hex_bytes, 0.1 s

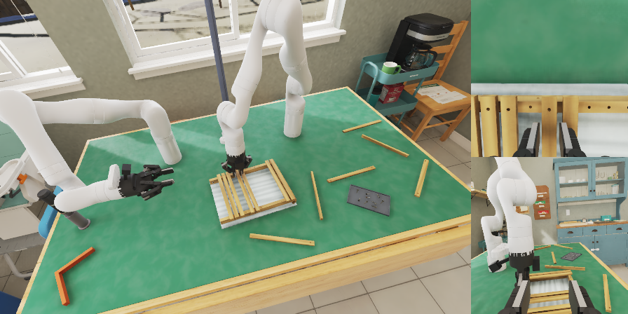R -289 554 457, 98 0 21, 21 8 -97, 39. L -60 724 603, -2 100 5, 96 1 29, 20. Camera 795, -7 72 69, 100 10 0

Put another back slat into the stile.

8008008008008008008988018007E7800800800C40
